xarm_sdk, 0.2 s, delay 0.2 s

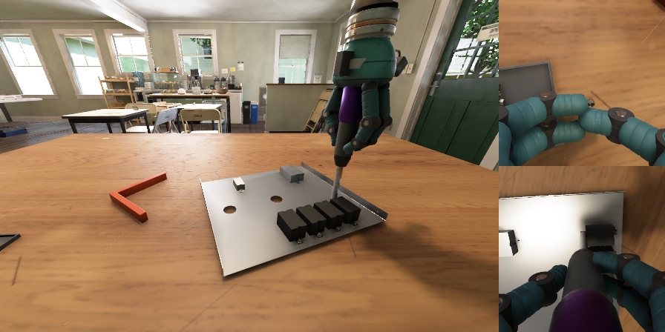R 500 -170 150, 0 -1 -100, -94 -35 0, 19, tips 0 -18 145, 12 17 145, -12 19 147. L 384 377 53, 19 -30 -94, -13 -95 28, 0, tips 0 6 128, 12 -4 130, -12 -4 129. Base. Head 0 24. Camera 194 0 237, 91 0 -41, 0 -100 0
right.set_servo_cartesian([500.2, -169.6, 150.0, 179.9, -0.3, -69.6])
right.set_gripper_position(130)
right.move_thumb(0.0, -18.3, 144.9)
right.move_index(11.5, 17.0, 145.5)
right.move_middle(-11.5, 18.9, 146.7)
left.set_servo_cartesian([383.6, 377.1, 53.1, 163.4, -12.6, -4.3])
left.set_gripper_position(0)
left.move_thumb(0.0, 6.1, 128.3)
left.move_index(11.5, -4.2, 129.6)
left.move_middle(-11.5, -4.2, 129.5)
base.move(0.0, 0.0, 0.0)
head.move(0.0, 24.1)

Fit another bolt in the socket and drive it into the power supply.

right.set_servo_cartesian([500.6, -173.2, 144.9, 179.6, -0.1, -69.6])
right.set_gripper_position(30)
right.move_thumb(0.0, 11.9, 129.7)
right.move_index(11.5, -5.8, 135.5)
right.move_middle(-11.5, -9.9, 133.8)
left.set_servo_cartesian([397.0, 335.2, 63.2, 156.2, -17.1, -9.1])
left.move_thumb(0.0, 4.6, 127.2)
left.move_index(11.5, -2.7, 129.2)
left.move_middle(-11.5, -3.7, 128.7)
head.move(0.0, 24.2)
